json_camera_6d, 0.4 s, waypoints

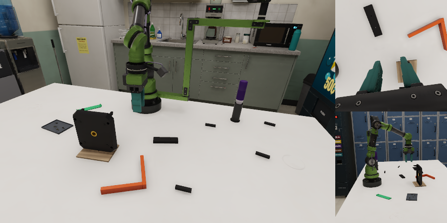R -102 -21 648, -3 89 46, -10 46 -88, 40. Camera 468, 3 -88 -47
{"arm": {"position": [-0.102, -0.021, 0.648], "rotation": [0.995, 0.070, -0.075, -0.099, 0.456, -0.885], "gripper": 0.040}}

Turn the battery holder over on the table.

{"arm": {"position": [0.008, 0.063, 0.726], "rotation": [1.000, 0.023, -0.004, -0.015, 0.465, -0.885], "gripper": 0.041}}
